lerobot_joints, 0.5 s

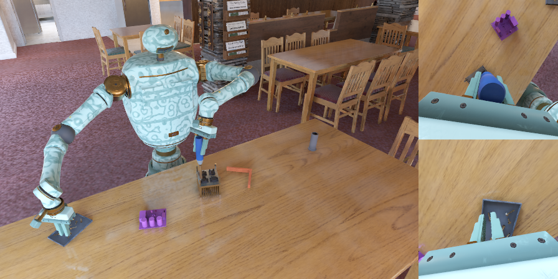R joints 46 63 -43 55 101 -92 50, 447 -609 46, 0 0 -100, -61 -79 0, 13. L joints 106 20 -101 100 113 -72 30, 479 -17 241, 12 -31 -94, -94 -35 -1, 32. Torso joints 321. Base. Camera 1409 -492 930, -74 42 -52, 50 86 -2
{"right_j1.pos": 45.9, "right_j2.pos": 62.9, "right_j3.pos": -43.3, "right_j4.pos": 55.5, "right_j5.pos": 100.5, "right_j6.pos": -91.8, "right_j7.pos": 50.2, "right_grip.pos": 12, "left_j1.pos": 106.5, "left_j2.pos": 19.9, "left_j3.pos": -101.0, "left_j4.pos": 100.2, "left_j5.pos": 113.0, "left_j6.pos": -72.2, "left_j7.pos": 30.2, "left_grip.pos": 29, "t1.pos": 320.7, "forward.pos": 0.0, "left.pos": 0.0, "turn_left.pos": 0.0}

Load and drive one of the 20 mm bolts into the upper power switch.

{"right_j1.pos": 46.0, "right_j2.pos": 62.8, "right_j3.pos": -43.3, "right_j4.pos": 55.3, "right_j5.pos": 100.5, "right_j6.pos": -91.9, "right_j7.pos": 50.1, "right_grip.pos": 12, "left_j1.pos": 105.7, "left_j2.pos": 20.0, "left_j3.pos": -101.2, "left_j4.pos": 100.2, "left_j5.pos": 112.0, "left_j6.pos": -71.6, "left_j7.pos": 30.2, "left_grip.pos": 0, "t1.pos": 320.7, "forward.pos": 0.0, "left.pos": 0.0, "turn_left.pos": 0.0}
